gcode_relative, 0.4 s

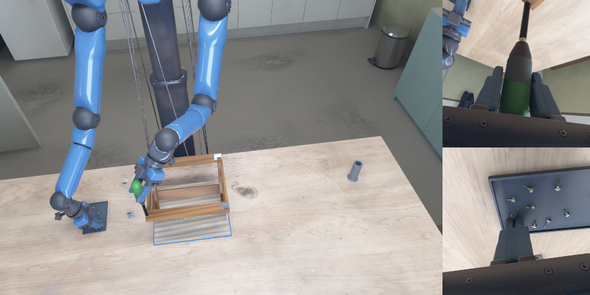R 462 -353 782, -4 31 -95, -99 -14 0, 2. L 562 -118 1100, 33 -56 -76, 86 51 -1, 38. Base. Camera 1253 102 2051, -67 7 -74, 13 99 -3

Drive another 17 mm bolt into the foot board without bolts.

T1 G91 G1 X0.2 Y13.4 Z31.7 A1.6 B7.6 C-15.7 S0.0
T2 G91 G1 X0.0 Y0.1 Z-0.9 A0.0 B0.0 C0.0 S28.6
